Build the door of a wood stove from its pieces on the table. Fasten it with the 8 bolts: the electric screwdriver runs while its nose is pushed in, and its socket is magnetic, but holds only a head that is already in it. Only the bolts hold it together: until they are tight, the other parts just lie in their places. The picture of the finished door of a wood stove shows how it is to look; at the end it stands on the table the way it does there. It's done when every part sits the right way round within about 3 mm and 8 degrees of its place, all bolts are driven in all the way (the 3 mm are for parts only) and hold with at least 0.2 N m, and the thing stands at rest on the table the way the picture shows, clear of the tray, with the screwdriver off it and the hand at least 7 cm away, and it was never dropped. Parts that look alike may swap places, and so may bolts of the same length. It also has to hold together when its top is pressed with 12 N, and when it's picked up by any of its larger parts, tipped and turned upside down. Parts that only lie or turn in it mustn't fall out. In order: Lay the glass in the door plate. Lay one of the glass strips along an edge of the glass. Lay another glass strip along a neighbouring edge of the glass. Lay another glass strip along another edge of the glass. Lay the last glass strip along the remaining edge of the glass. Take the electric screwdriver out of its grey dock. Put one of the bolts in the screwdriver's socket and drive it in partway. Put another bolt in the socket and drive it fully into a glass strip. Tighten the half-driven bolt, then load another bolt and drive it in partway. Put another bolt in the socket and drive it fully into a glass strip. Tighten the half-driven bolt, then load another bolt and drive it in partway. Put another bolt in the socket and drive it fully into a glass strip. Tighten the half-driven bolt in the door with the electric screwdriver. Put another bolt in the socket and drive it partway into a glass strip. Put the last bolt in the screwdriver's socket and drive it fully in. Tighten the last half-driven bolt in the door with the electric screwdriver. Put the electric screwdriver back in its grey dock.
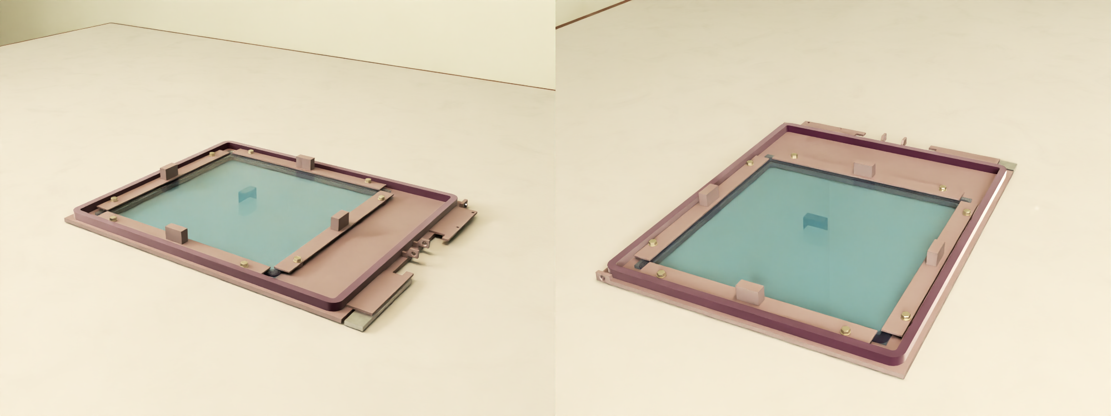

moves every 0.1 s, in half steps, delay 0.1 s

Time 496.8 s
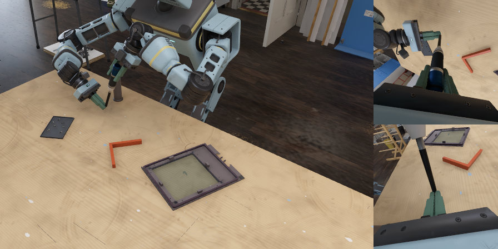C536 R422729586572558463455499411002e366697682 L434687576447582481573533441030e517674541

L504500499511464494500e487460500
L506500498513464494500e491446499
L506500498511468494500e492458501
L504500499505480496500
L500496500501494497500
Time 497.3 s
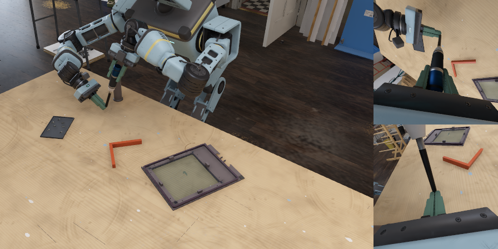C536 R422729586572558463455499411001e366698682 L435687576458587475589534469030e513666542

hold
hold
hold
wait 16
R500500500499500498514
R500500500499500498508
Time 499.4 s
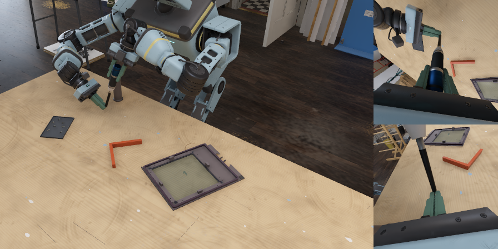C536 R422729586572558463455499411002e366698682 L435687576458587474589534470030e512665542

hold
hold
hold
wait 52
R490502507 L508488498e511484496
R469504516 L518470490500502500500e527460492
